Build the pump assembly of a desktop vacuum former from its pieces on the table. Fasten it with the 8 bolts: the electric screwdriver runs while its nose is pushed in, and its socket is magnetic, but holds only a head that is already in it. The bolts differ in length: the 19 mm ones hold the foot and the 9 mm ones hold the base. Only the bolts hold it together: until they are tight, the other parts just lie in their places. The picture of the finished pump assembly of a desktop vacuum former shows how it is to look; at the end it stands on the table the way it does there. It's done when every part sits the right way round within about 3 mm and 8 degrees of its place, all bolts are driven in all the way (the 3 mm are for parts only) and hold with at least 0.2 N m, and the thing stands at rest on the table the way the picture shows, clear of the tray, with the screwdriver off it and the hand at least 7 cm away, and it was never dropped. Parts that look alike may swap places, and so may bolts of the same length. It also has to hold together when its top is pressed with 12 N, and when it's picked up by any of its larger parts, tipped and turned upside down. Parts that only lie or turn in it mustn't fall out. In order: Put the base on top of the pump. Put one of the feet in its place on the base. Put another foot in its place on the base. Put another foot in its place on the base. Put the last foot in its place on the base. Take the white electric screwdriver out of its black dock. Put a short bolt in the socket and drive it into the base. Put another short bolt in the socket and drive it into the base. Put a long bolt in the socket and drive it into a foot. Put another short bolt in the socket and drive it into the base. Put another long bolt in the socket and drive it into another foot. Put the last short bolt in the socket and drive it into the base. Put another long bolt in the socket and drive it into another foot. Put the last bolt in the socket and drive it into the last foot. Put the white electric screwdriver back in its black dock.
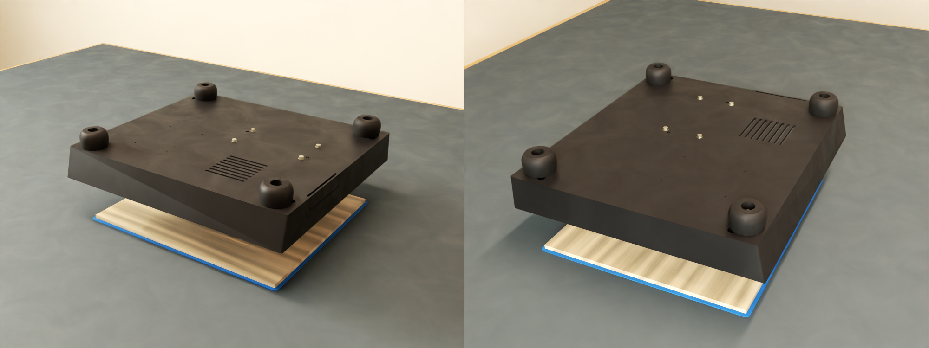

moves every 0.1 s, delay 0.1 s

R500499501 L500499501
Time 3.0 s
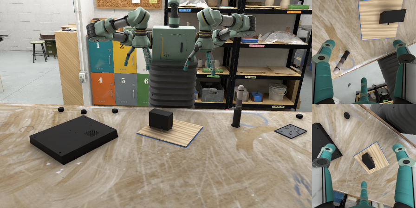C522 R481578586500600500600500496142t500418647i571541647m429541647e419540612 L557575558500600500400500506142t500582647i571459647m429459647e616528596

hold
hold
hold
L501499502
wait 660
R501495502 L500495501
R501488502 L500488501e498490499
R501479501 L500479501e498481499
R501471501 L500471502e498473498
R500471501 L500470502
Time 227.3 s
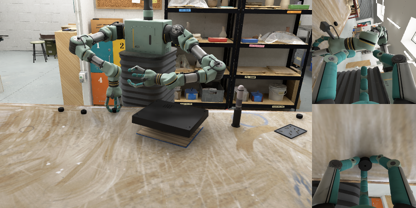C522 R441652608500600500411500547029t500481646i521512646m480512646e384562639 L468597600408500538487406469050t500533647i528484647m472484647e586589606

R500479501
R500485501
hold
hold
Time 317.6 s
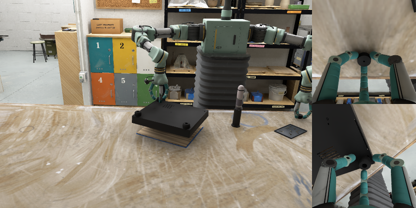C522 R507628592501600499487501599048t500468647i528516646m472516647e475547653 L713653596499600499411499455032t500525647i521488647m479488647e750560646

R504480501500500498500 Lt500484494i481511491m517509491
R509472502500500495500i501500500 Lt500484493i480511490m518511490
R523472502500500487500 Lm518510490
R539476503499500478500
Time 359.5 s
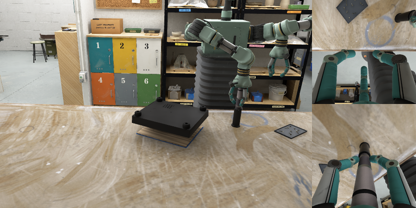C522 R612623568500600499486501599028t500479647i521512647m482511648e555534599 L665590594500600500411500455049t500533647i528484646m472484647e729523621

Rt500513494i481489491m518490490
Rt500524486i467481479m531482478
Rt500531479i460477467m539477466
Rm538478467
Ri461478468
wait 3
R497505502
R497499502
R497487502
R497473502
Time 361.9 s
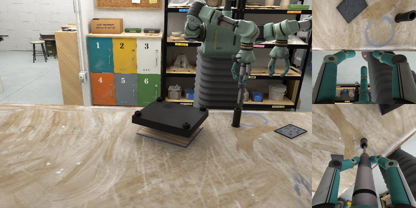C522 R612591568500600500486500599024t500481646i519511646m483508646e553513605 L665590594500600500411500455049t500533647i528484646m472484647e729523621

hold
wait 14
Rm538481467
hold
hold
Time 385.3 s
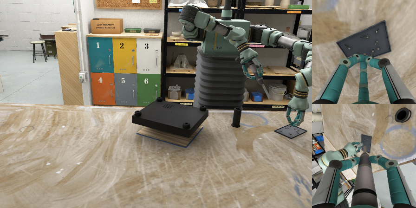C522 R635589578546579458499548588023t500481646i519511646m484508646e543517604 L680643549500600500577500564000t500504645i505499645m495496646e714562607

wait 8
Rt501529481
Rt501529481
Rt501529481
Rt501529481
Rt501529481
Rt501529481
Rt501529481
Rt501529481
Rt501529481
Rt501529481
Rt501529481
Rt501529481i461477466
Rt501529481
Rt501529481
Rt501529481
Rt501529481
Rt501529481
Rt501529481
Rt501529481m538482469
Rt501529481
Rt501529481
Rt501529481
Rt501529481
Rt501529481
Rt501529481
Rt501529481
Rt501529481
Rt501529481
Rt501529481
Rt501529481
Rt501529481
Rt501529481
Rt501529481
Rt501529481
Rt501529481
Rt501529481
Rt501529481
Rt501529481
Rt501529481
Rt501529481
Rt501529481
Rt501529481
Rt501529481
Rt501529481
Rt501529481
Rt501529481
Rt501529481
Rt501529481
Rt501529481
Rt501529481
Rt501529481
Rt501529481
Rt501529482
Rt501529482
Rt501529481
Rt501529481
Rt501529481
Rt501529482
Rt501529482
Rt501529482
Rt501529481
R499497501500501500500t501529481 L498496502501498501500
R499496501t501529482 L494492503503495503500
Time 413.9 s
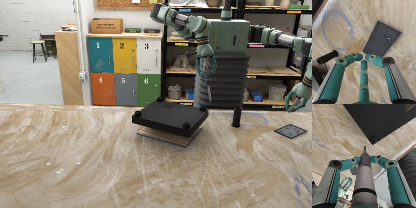C522 R562584560518597482515516598023t500481646i519511646m484508646e506515623 L674625553477595522596525492009t500512646i511494646m489494647e713555605

R429502488508500509500t502528483e498501502 L509504504488538504500
R430502488508500509500t502528483 L509505503488538504500
R430502488508500509500t502528483 L509505503488538504500
R436505490507500508500t502528483e502512492 L509505503489538503500
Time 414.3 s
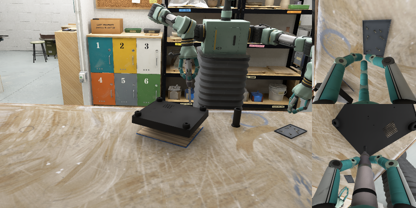C522 R542586556510599490514509599023t500481646i519511646m484508646e503516625 L676627553480596518586526455009t500512646i511494646m489494647e716555607

R446510492506500507500t502528483 L509505504490538502500
R462514496504500506500t502528483 L509505504490539502500
R478516498t502528483 L509505503490539502500
R491512501t502528483 L510504503491539502500
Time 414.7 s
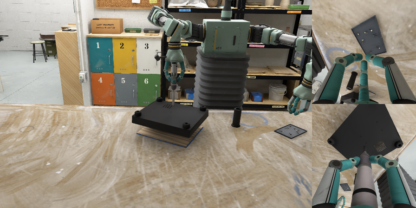C522 R523589553503600497513503599023t500481646i519511646m484508646e503519624 L679629554484598515559521422009t500512646i511494646m489494647e718554608

R498506501t502528483 L510504503491539501500
Rt502528483 L510505504492539501500
Rt502527483 L509505504492539500500
Rt502527483 L509505503492539500500
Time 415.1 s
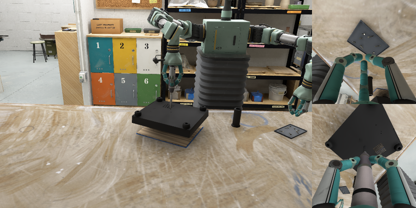C522 R521592553501600498513502599023t500481646i519511646m484508646e502521623 L682631554488599510515512402009t500512646i511494646m489494647e720554609

Rt502528483 L509505503493539500500
Rt502528483 L510505503493539500500
Rt502528483 L510505503494539499500
Rt502527483 L509505503494539499500
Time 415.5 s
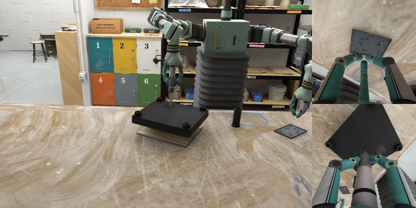C522 R521592553501600498513502599023t500481646i519511646m484508646e502521623 L685633554492599507472504404009t500512646i511494646m489494647e722554611

Rt502527483 L509505503494540498500
Rt502527483 L509505503494540498500
Rt502528483 L509505503495539498500
Rt502528483 L509509503496536497500
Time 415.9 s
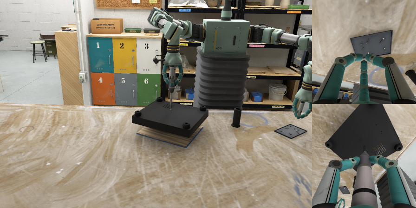C522 R521592553501600498513502599023t500481646i519511646m484508646e502521623 L688635555496600503434499425009t500512646i511494646m489494647e724553612

Rt502527483 L508515503497531497500
Rt502527483 L505518503498522498500
Rt502527483 L503519502499513499500
Rt502527483 L501513501
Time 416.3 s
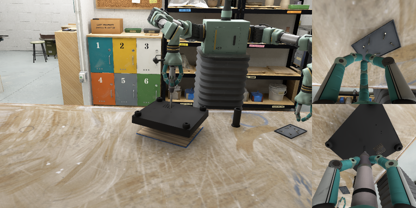C522 R521592553501600498513502599023t500481646i519511646m484508646e502521623 L690640556499600500414499449009t500512646i511494646m489494647e724554612

Rt502527483
Rt502527483 L500502502
Rt502527483
Rt502527483
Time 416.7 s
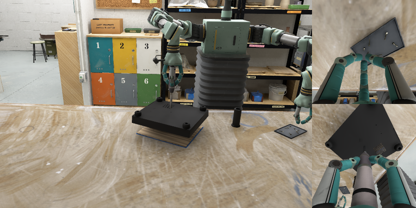C522 R521592553501600498513502599023t500481646i519511646m484508646e502521623 L690643555499600500412499452009t500512646i511494646m489494647e724556612

Rt502527483
Rt502527483
Rt502527483
Rt502527483
Rt502527483m536485472
Rt502527483
Rt502527484
Rt502527484
Rt502527484
Rt502527484
Rt502527484
Rt502527484
Rt502527484 L500499501
Rt502527484
Rt502527484
Rt502527484
Rt502527484
Rt502527484
Rt502527484
Rt502527484m536485473
Rt502527484
Rt502527484
Rt502527484
Rt502527484
Rt502527484
Rt502527484
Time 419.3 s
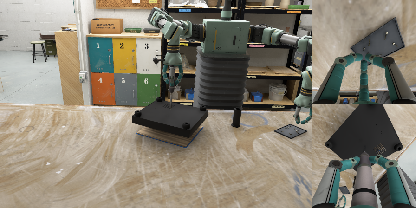C522 R521592553501600498513502599023t500481646i519511646m484508646e502521623 L690643555499600500412499452009t500512646i511494646m489494647e724556612

Rt502527484
Rt502527484
Rt502527484
Rt502527484
Rt502527484
Rt502527484
Rt502527484
Rt502527484
Rt502527484
Rt502527484
Rt502527484
Rt502527484
Rt502527484
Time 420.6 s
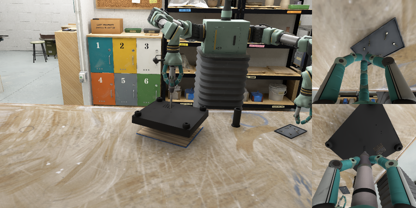C522 R521592553501600498513502599023t500481646i519511646m484508646e502521623 L690643555499600500412499452009t500512646i511494646m489494647e724556612

Rt502527484
Rt502527484
Rt502527484
Rt502527484
Rt502527484
Rt502527484
Rt502527484
Rt502527484
Rt502527484
Rt502527484
Rt502527484
Rt502527484
Rt502527484
Rt502527484
Rt502527484
Rt502527484
Rt502527484
Rt502527484
Rt502527484
R501500503500500499500t502527484 L500501501
R501503504t502527484 L500505501
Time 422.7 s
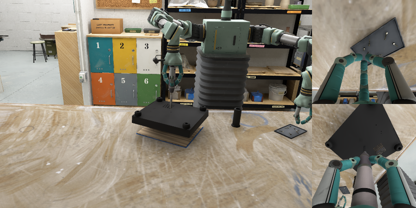C522 R521592553501600498513502599023t500481646i519511646m484508646e502521623 L690643555499600500412499452009t500512646i511494646m489494647e724556612

R501506504t502527484 L500512501
R501507503t502527484 L500519502
Rt502527484 L500522502
Rt502527484 L500521503499500500500
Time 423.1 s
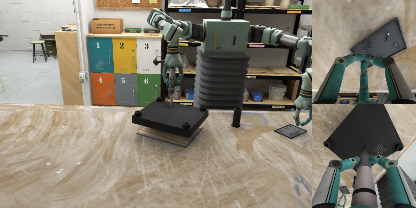C522 R521595553502600498513502599023t500481646i519511646m484508646e502522623 L690646555499600500412499452009t500512646i511494646m489494647e723558612

R500499502t502527484 L500516502
Rt502527484 L501512502
R500498502t502527484
Rt502527484
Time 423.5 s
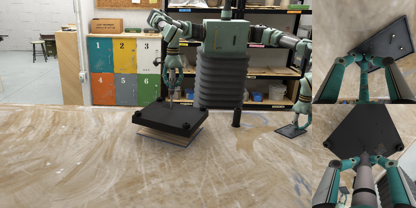C522 R521595553502600498513502599023t500481646i519511646m484508646e501523623 L690652556499600499412499452009t500512646i511494646m489494647e722562612

Rt502527484
Rt502527484
Rt502527484
Rt502527484
Rt502527484 Lm499499501
Rt502527484 Lt500501501
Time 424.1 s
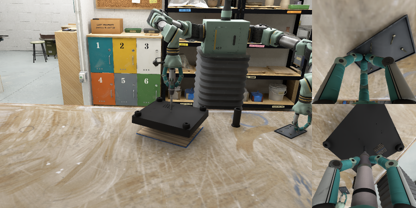C522 R521595554502600498513502599023t500481646i519511646m484508646e502523623 L690653555499600499412499452009t500512646i511494646m489494646e722562612

Rt502527484
Rt502527484 Lm498499501
Rt502527484
Rt502527484
Rt502527484
Rt502527484
Rt502527484 Lt500502501
Rt502527484 Lm498500501
Rt502527484
Rt502527484
Rt502527484 Lt500503501
Rt502527484 Lm497500501
Rt502527484
Rt502527484
Rt502527484
Rt502527484
Rt502527484m536486474
Rt502527484
Rt502527484
Rt502527484
Rt502527484 Lt500501501i499500500m499500501
R501501501t502527484 Lt500496501i497502501m503502501
R502505501t502527484 Lt500495500m504502500
R502506501t502527484 L500502502t500494500i496502500m504503500
Rt502527484 Lt500494500i495503500m505503500
Rt502527484 Lt500497498i496502498m504502498
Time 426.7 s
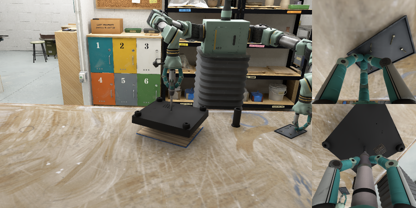C522 R521597554502600498513502599023t500481646i519511646m484508646e502524623 L690653555499600499412499452001t500508647i508495647m492495647e722562612

Rt502527484 Lt500484490i480512486m520512486
R500498501t502527484 Lt500472480i467519470m533520470
Rt502527484 Lt500468475i463521461m537522461
Rt502527484 Lt500469476i464519463
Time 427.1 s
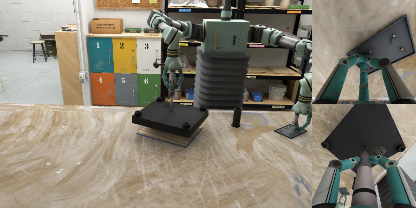C522 R521598553502600498513502599023t500481646i519511646m484508646e502524623 L690653556499600499412499452000t500505646i505499645m494496646e722562612

Rt502527484 Lt500470477
Rt502527484 L502499501
Rt502527484 L502495501
Rt502527484 L502490501m536523462
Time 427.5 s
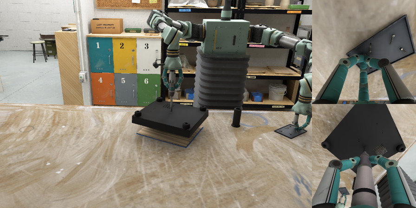C522 R521598553502600498513502599023t500481646i519511646m484508646e501524623 L690653556499600499412499452000t500503645i505498645m495495646e722562612

R501498502500500500500t502527484 L501484502
Rt502527484 L500479502
Rt502527484 L500474502
Rt502527484 L500475501
